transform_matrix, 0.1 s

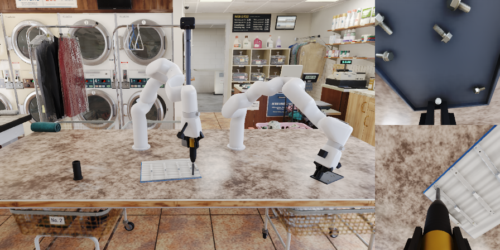R 498 20 188, -9 8 -99, -58 -82 -1, 36. L 526 669 32, 15 -44 -88, 95 31 0, 8. Camera 1715 -6 627, -96 0 -27, 0 100 0
right matrix: 0.812 -0.576 -0.095 0.498 -0.571 -0.817 0.080 0.020 -0.124 -0.011 -0.992 0.188; gripper: 0.036
left matrix: -0.275 0.950 0.146 0.526 0.841 0.311 -0.444 0.669 -0.467 0.001 -0.884 0.032; gripper: 0.008

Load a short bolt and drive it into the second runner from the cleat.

right matrix: 0.812 -0.576 -0.092 0.498 -0.570 -0.817 0.080 0.020 -0.121 -0.013 -0.993 0.184; gripper: 0.001
left matrix: -0.275 0.950 0.146 0.525 0.841 0.311 -0.443 0.669 -0.467 0.001 -0.884 0.031; gripper: 0.003
